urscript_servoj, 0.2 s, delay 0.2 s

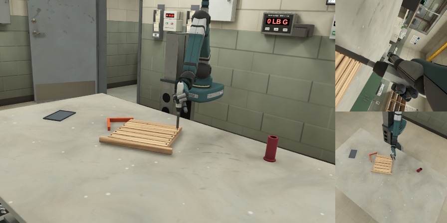R joints 69 25 124 -47 -73, 253 -585 165, -27 -90 -33, 94 -32 10, 0, tips 65 96 79, 22 32 68, 4 34 59. Torso joints 508. Base. Camera 977 -1580 501, -57 77 -29, 79 60 6
servoj([1.2082, 0.4359, 2.1603, -0.8197, -1.2819])
rq_move(255)
set_thumb([0.065, 0.096, 0.079])
set_index([0.022, 0.032, 0.068])
set_middle([0.004, 0.034, 0.059])
set_torso([0.508])
set_base([0.000, 0.000, 0.0000])

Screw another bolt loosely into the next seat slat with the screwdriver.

servoj([1.2120, 0.4315, 2.1670, -0.8184, -1.2799])
set_thumb([0.064, 0.095, 0.079])
set_index([0.022, 0.034, 0.063])
set_middle([0.005, 0.038, 0.054])
